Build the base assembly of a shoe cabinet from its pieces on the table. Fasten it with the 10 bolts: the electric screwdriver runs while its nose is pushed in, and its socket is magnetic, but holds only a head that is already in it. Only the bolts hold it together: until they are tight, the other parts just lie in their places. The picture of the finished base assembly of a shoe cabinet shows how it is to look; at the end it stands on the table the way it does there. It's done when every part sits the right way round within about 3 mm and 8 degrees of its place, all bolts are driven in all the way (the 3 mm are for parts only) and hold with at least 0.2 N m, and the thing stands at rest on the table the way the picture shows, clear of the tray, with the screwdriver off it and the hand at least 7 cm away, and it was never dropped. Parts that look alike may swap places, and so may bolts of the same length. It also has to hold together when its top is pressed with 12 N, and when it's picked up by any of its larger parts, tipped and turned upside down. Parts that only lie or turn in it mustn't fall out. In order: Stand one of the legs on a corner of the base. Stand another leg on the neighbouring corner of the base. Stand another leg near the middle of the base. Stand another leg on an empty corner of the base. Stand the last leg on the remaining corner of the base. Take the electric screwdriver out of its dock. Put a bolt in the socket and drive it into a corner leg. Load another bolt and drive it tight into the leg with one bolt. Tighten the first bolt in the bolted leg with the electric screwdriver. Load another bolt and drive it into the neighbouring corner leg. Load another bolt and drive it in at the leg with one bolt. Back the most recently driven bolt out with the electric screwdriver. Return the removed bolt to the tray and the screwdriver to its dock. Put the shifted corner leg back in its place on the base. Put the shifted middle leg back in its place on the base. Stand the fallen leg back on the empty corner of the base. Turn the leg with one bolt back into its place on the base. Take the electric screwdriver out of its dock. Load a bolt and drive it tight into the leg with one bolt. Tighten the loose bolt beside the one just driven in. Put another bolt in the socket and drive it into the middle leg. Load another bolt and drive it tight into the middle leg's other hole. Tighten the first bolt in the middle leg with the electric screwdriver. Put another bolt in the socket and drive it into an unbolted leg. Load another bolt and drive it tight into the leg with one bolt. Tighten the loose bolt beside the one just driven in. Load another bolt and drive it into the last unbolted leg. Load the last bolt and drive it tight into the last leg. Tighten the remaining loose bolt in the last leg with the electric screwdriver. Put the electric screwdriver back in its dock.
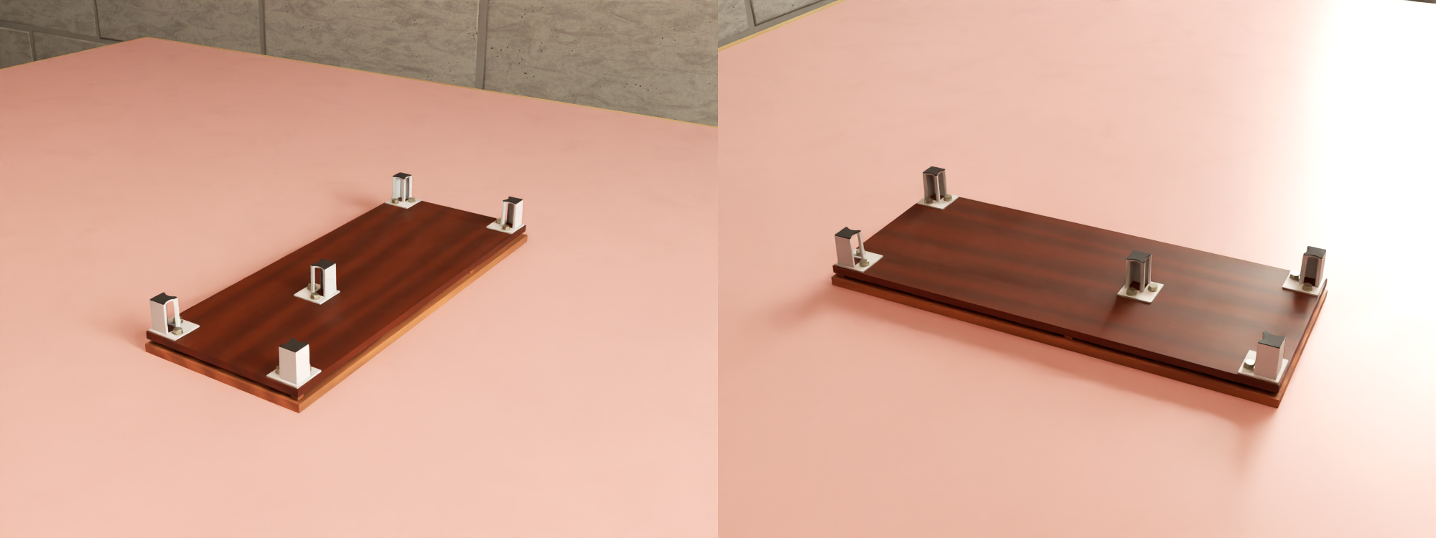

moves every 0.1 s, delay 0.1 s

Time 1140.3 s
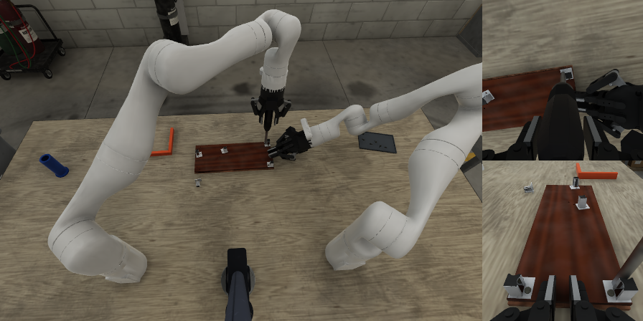C557 R529690386414550491489499599013e644593365 L523656398500600491600499492042e464569354

hold
hold
hold
hold
hold
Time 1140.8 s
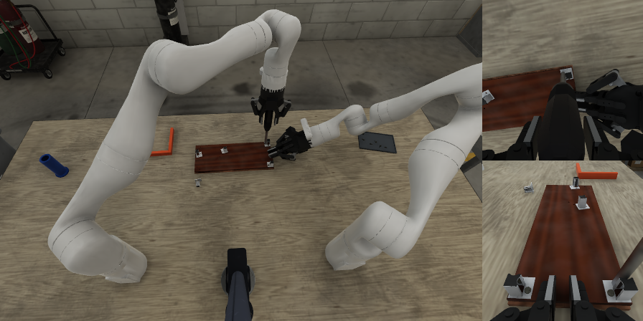C557 R529690386414550491489499599013e644593365 L523656398500600491600499492042e464569354

hold
hold
hold
hold
hold
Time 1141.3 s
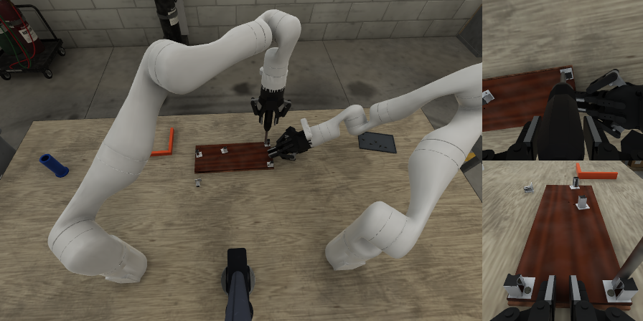C557 R529690386414550491489499599013e644593365 L523656398500600491600499492042e464569354

hold
hold
hold
hold
hold
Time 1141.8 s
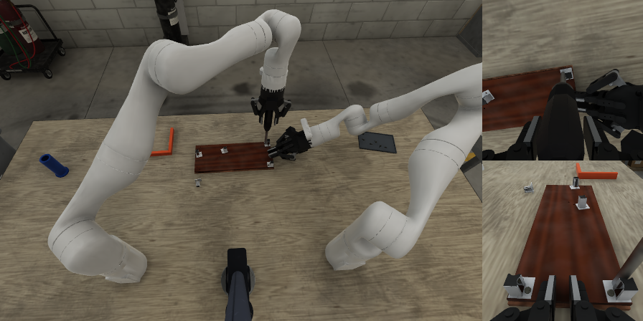C557 R529690386414550491489499599013e644593365 L523656398500600491600499492042e464569354

hold
hold
hold
hold
hold
